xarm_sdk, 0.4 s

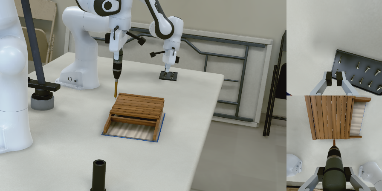R 326 6 278, 0 0 -100, 11 -99 0, 37. L 418 646 55, -5 -24 -97, -33 92 -21, 9. Camera 830 -1692 751, -21 92 -34, 97 25 8
right.set_servo_cartesian([326.3, 5.5, 278.4, -179.8, -0.1, 6.5])
right.set_gripper_position(390)
left.set_servo_cartesian([417.9, 645.8, 55.4, -167.7, -7.6, -161.6])
left.set_gripper_position(97)

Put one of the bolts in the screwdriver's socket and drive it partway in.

right.set_servo_cartesian([326.2, 5.7, 279.2, -179.9, -0.2, 6.5])
right.set_gripper_position(13)
left.set_servo_cartesian([410.6, 708.2, 41.6, -178.3, -0.7, -170.2])
left.set_gripper_position(102)
